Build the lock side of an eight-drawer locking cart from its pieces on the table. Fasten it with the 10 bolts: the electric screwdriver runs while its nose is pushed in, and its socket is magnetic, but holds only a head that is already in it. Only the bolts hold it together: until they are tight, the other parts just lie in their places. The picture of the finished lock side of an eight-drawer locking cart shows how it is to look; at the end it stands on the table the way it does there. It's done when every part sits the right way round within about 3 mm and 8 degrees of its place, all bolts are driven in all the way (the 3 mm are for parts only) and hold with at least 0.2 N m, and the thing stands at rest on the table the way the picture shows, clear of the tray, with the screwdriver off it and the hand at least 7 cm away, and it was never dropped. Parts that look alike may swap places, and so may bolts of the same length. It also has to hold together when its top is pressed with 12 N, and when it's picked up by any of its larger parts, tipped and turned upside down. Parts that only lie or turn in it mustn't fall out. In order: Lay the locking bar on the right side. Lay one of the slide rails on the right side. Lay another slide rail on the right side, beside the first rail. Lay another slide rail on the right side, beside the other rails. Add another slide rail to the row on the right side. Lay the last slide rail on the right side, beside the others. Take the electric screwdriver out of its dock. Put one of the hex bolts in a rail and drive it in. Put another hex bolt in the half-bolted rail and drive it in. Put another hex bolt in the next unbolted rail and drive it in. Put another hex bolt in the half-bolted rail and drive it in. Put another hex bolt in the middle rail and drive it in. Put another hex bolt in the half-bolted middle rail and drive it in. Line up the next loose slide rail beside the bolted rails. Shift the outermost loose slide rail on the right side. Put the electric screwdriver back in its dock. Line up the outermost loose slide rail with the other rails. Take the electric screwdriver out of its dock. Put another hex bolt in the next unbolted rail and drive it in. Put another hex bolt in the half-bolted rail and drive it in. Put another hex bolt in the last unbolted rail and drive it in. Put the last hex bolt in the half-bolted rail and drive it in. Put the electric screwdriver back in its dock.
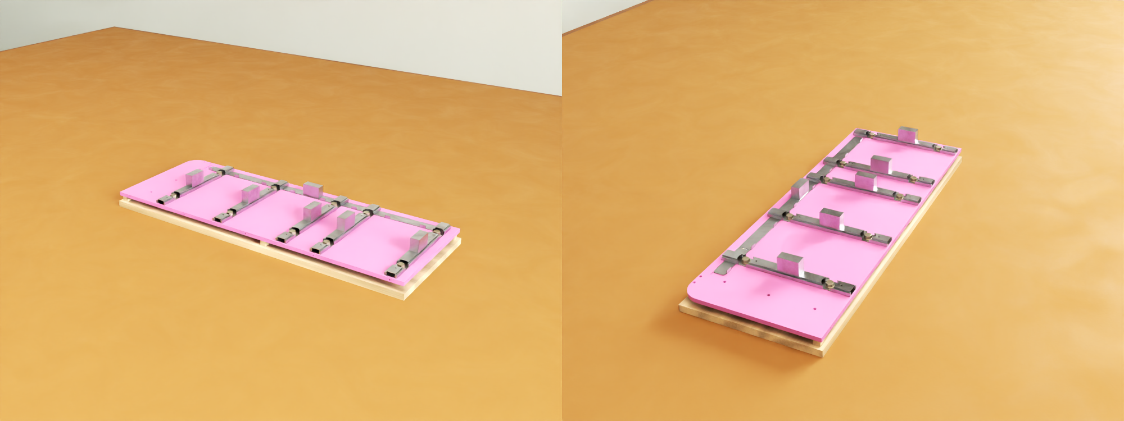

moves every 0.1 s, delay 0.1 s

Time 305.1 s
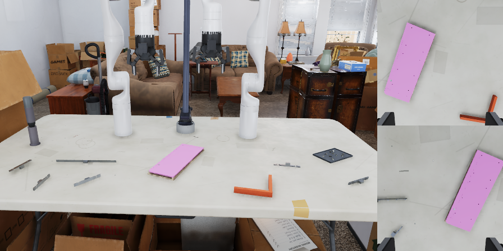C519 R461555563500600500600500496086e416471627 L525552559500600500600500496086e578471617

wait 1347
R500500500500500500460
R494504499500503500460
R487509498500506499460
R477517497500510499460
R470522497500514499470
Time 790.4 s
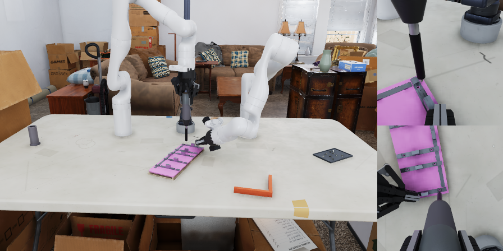C519 R501590590500600501418500557038e435475613 L514637582449549571581500559000e587527537

hold
hold
hold
hold
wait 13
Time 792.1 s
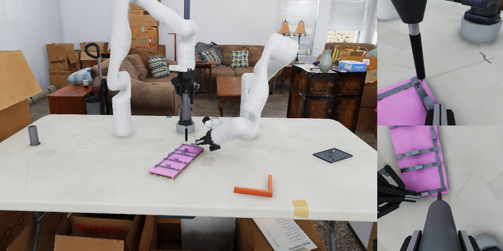C519 R501590590500600501418500557038e435475613 L514637582449549571581500559000e587527537

hold
hold
hold
hold
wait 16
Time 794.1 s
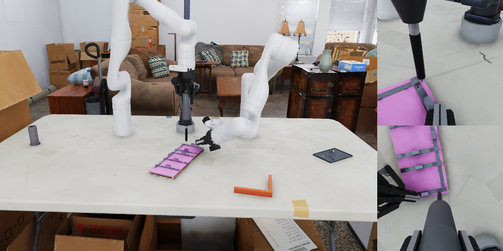C519 R501590590500600501418500557038e435475613 L514637582449549571581500559000e587527537

hold
hold
hold
hold
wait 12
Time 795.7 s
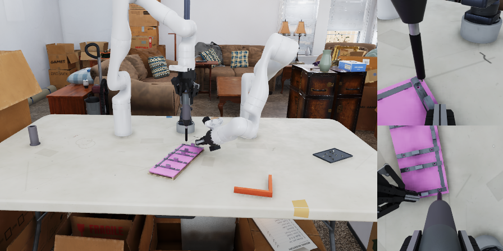C519 R501590590500600501418500557038e435475613 L514637582449549571581500559000e587527537

hold
hold
hold
hold
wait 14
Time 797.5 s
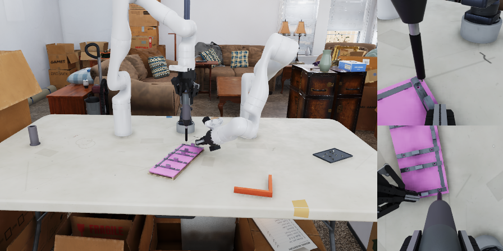C519 R501590590500600501418500557038e435475613 L514637582449549571581500559000e587527537

hold
hold
hold
hold
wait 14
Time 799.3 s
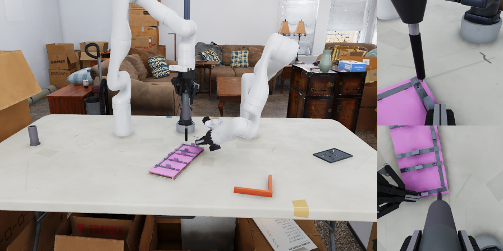C519 R501590590500600501418500557038e435475613 L514637582449549571581500559000e587527537

hold
hold
hold
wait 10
L501503499
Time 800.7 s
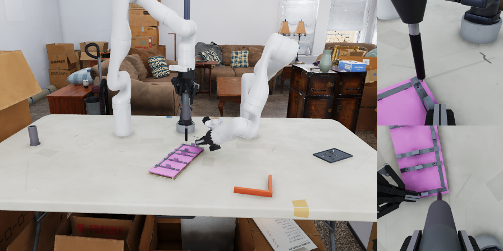C519 R501590590500600501418500557038e435475613 L514637582449549571581500559000e587527537

L501505499
L501507498
L501506498
L501507498
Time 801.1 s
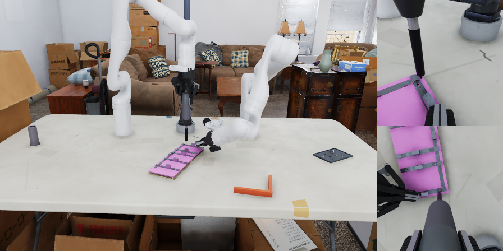C519 R501590590500600501418500557038e435475613 L515638581449548571581501558000e587528536

hold
L501506498499500499500
hold
hold
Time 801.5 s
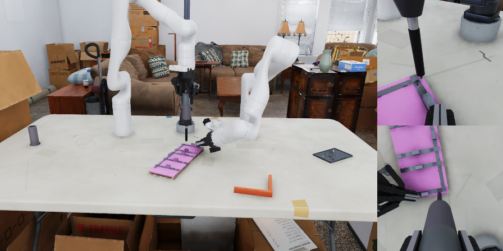C519 R501590590500600500418500557038e435475613 L515638581449547572581501558000e587529536

hold
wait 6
Le534519495
hold
hold
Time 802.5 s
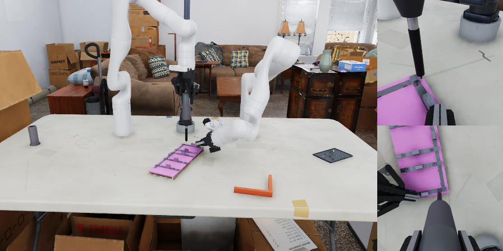C519 R501590590500600500418500557038e435475613 L515638581449548572582500558000e591531535

hold
hold
hold
hold
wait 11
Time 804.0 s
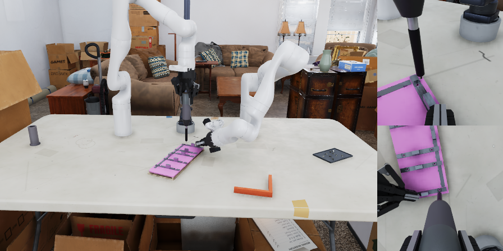C519 R501590590500600501418500557038e435475613 L515638581449547572581501558000e596534535

hold
hold
hold
hold
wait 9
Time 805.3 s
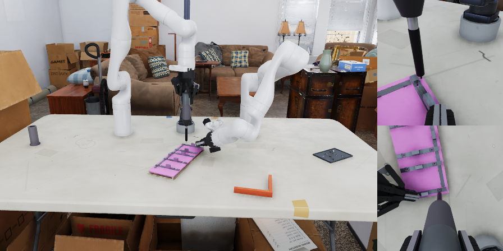C519 R501590590500600501418500557038e435475613 L515638581449547572581501558000e596534535

hold
hold
hold
hold
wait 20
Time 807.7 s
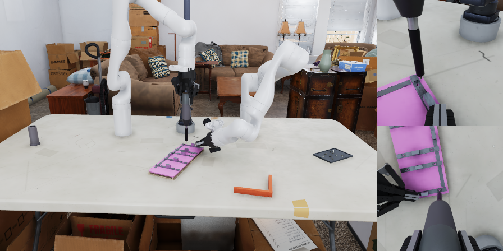C519 R501590590500600500418500557038e435475613 L515638581449547572581501558000e596534535

hold
hold
hold
hold
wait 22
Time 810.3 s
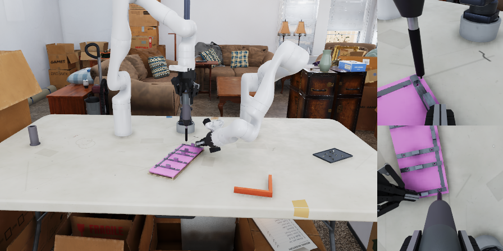C519 R501590590500600501418500557038e435475613 L515638581449547572581501558000e596534535

hold
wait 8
R499500499
R498501498
R498502497
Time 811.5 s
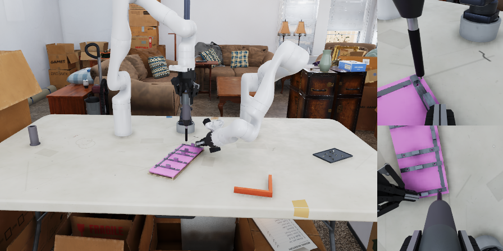C519 R500591590500600500418500557038e435475613 L515638581449547572581501558000e596534535

R499502497
R499502498
R499502498
hold
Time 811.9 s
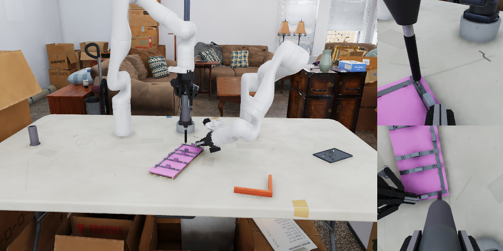C519 R500592589500600500418500557038e435475612 L515638581449547572581501558000e596533535

hold
hold
hold
hold
hold
R500499500
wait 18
R500500500
R500501501
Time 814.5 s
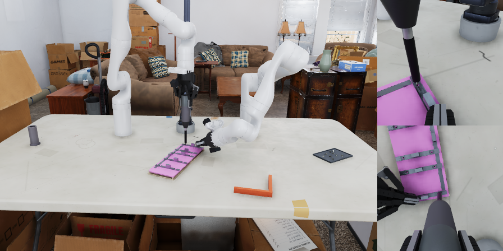C519 R500593589500600500418500558038e435475612 L515638581449547572581501558000e596533535

R500502501
R500502500
R500502500
R500501500
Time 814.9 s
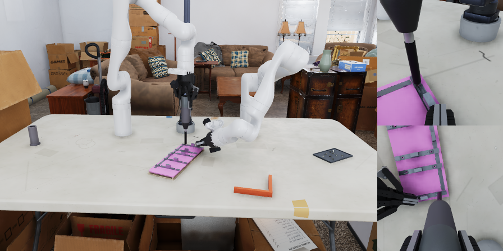C519 R500594589500600501418499557038e436475612 L515638581449547572581501558000e596533535

hold
hold
R500499500
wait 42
R500499500
hold
R500500500
hold
hold
hold
hold
hold
hold
hold
Re503500504
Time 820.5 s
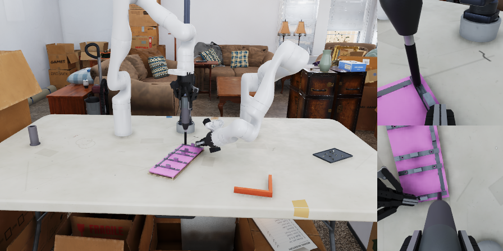C519 R500594589500600500418500557038e436475612 L515638581449547572581501558000e596533535

hold
hold
hold
hold
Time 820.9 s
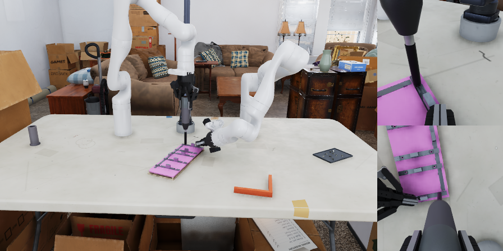C519 R500594589500600500418500557038e436475613 L515638581449547572581501558000e596533535

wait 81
R500501500
R500503500
R500504500
hold
R500503500
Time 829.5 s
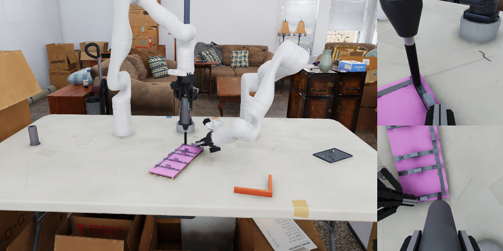C519 R500595589500600500418500558038e437475613 L515638581449547572581501558000e596533535

hold
hold
hold
R500503500
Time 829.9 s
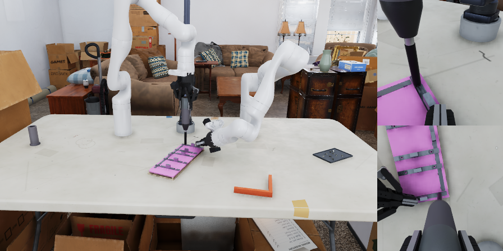C519 R500595589500600500418499557038e437475613 L515638581449547572581501558000e596533535

hold
hold
hold
hold
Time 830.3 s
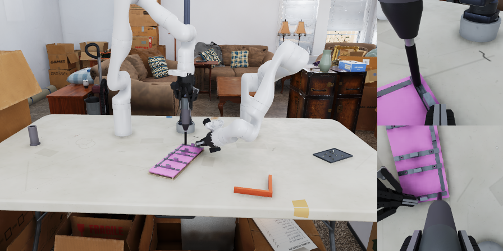C519 R500595589499600500418499558038e437475612 L515638581449547572581501558000e596533535

R500504500
R500503500
R500503500
hold
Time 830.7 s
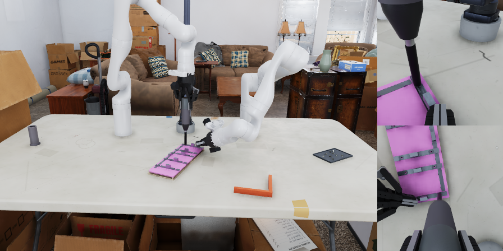C519 R500595589499600501418499557038e437475612 L515638581449547571581501558000e596533535

R500503500
hold
hold
R500504500
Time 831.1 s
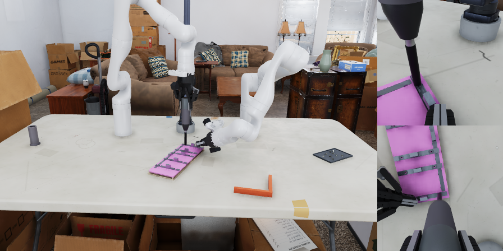C519 R500596589499600501418499557038e437475612 L515638581449547572581501558000e596533535

hold
hold
hold
hold
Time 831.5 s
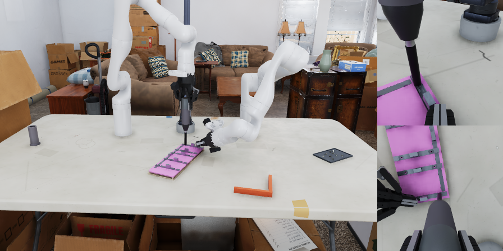C519 R500596589499600501418499557038e437475612 L515638581449547571581501558000e596533535

hold
hold
hold
hold
